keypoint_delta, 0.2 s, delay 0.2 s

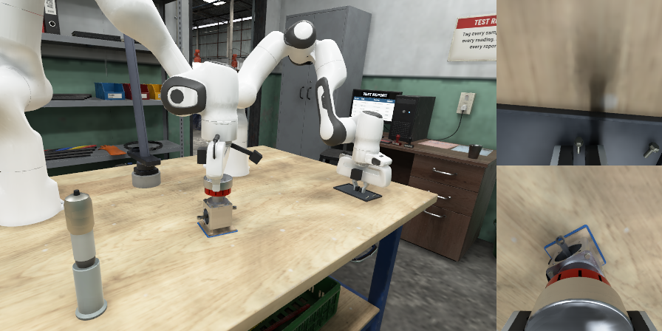R -64 251 709, 0 100 0, -1 0 -100, 74. L 440 373 1032, 0 100 0, 64 0 -77, 9. Camera 389, 1 28 96, 100 -5 0

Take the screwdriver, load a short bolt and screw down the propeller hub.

R500514500500499490500499510 L500500500503500497497500504
